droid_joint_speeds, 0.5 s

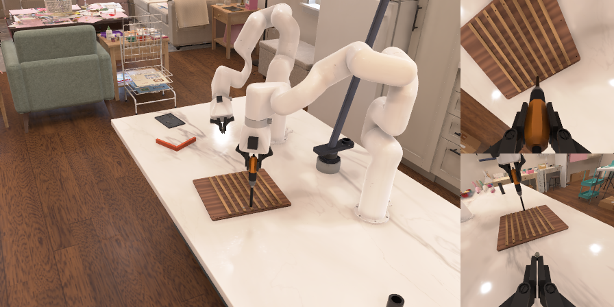R joints -45 -8 8 161 67 76 -146, 354 -298 891, 35 85 -40, 90 -43 -13, 2. L joints 19 -4 10 127 1 57 -100, 443 116 959, 1 0 -100, -78 63 -1, 27. Camera 1141 1253 1740, -41 -77 -49, -89 46 2

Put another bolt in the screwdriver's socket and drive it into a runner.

[0.03, 0.01, 0.00, 0.04, 0.06, 0.03, -0.28, 1.00, 0.00, 0.00, 0.00, 0.00, 0.00, 0.00, 0.00, 0.99]
